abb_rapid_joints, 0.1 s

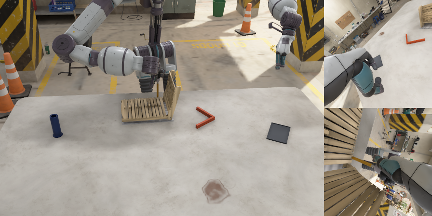R joints 32 56 -52 121 -69 85 7, 300 -92 160, -10 88 -46, -95 -23 -23, 0, tips 86 117 97, 31 56 100, 7 49 86. L joints 68 78 -74 104 97 -44 -27, 603 418 234, 0 0 -100, -71 70 0, 16, tips 24 -33 133, 26 -84 135, 9 -55 93. Torso joints 559. Base. Camera 1711 -815 966, -75 37 -54, 44 90 0
T_ROB_R: MoveAbsJ [31.8,55.8,-52.3,121.3,-69.5,84.6,6.9], vmax, fine, tool0;
T_ROB_R: g_MoveTo 0.0;
T_ROB_R: Set_thumb [86.1,116.6,97.4];
T_ROB_R: Set_index [31.3,55.9,100.0];
T_ROB_R: Set_middle [6.7,48.6,86.5];
T_ROB_L: MoveAbsJ [68.2,77.8,-73.6,103.8,96.5,-43.8,-27.0], vmax, fine, tool0;
T_ROB_L: g_MoveTo 16.0;
T_ROB_L: Set_thumb [24.0,-32.9,133.4];
T_ROB_L: Set_index [25.6,-84.0,135.2];
T_ROB_L: Set_middle [8.9,-54.5,92.8];
Set_torso [559.5];
Set_base [0.0,0.0,0.0];

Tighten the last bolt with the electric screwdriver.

T_ROB_R: MoveAbsJ [31.9,55.7,-52.5,121.2,-69.8,84.6,7.1], vmax, fine, tool0;
T_ROB_R: Set_thumb [83.3,117.6,98.3];
T_ROB_R: Set_index [31.6,55.5,94.3];
T_ROB_R: Set_middle [7.4,51.1,80.9];
T_ROB_L: g_MoveTo 15.7;
T_ROB_L: Set_thumb [23.9,-32.8,133.4];
T_ROB_L: Set_index [25.7,-84.1,135.2];
T_ROB_L: Set_middle [8.9,-54.5,92.9];
Set_base [0.1,0.0,0.0];
